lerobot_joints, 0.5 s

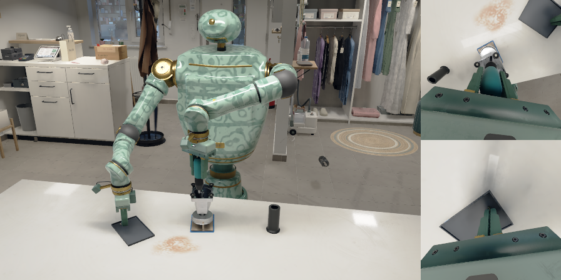R joints 42 24 -34 71 74 -112 -57, 526 -267 15, 0 0 -100, -91 -42 0, 2. L joints 105 7 -110 84 125 -86 69, 478 -6 205, 0 0 -100, -49 -87 0, 34. Torso joints 342. Base. Camera 1554 244 735, -92 -18 -35, -19 98 0
{"right_j1.pos": 41.9, "right_j2.pos": 24.0, "right_j3.pos": -34.3, "right_j4.pos": 71.2, "right_j5.pos": 73.5, "right_j6.pos": -112.1, "right_j7.pos": -57.2, "right_grip.pos": 2, "left_j1.pos": 104.7, "left_j2.pos": 6.8, "left_j3.pos": -109.7, "left_j4.pos": 83.5, "left_j5.pos": 125.5, "left_j6.pos": -86.1, "left_j7.pos": 69.4, "left_grip.pos": 31, "t1.pos": 342.1, "forward.pos": 0.0, "left.pos": 0.0, "turn_left.pos": 0.0}

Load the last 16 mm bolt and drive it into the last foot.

{"right_j1.pos": 41.8, "right_j2.pos": 24.0, "right_j3.pos": -34.3, "right_j4.pos": 71.0, "right_j5.pos": 73.5, "right_j6.pos": -112.0, "right_j7.pos": -57.4, "right_grip.pos": 0, "left_j1.pos": 104.8, "left_j2.pos": 7.2, "left_j3.pos": -109.7, "left_j4.pos": 83.8, "left_j5.pos": 125.4, "left_j6.pos": -86.1, "left_j7.pos": 69.2, "left_grip.pos": 22, "t1.pos": 341.9, "forward.pos": 0.0, "left.pos": -0.2, "turn_left.pos": 0.0}
